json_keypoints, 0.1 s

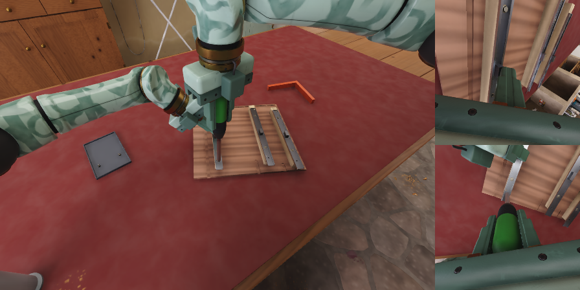R 501 -52 945, 1 0 -100, 50 -87 0, 30. L 595 -55 818, -8 -69 -72, -8 -71 70, 0. Base. Head -8 50. Camera 218 -10 1205, 64 -9 -77, -13 -99 0
{"right": {"points": [500.4, -51.5, 1065.1, 489.0, -30.0, 944.9, 513.8, -73.3, 945.2]}, "left": {"points": [603.9, 28.7, 904.2, 594.0, -61.7, 825.2, 595.6, -47.4, 811.3]}, "base": [0.0, 0.0, 0.000], "head": [-0.133, 0.874]}

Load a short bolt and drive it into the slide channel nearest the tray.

{"right": {"points": [501.1, -51.9, 1064.4, 492.0, -34.5, 944.3, 511.9, -69.3, 944.4]}, "left": {"points": [604.5, 28.0, 900.1, 594.6, -61.8, 820.5, 596.1, -47.5, 806.7]}, "base": [0.0, -0.1, 0.000], "head": [-0.131, 0.874]}
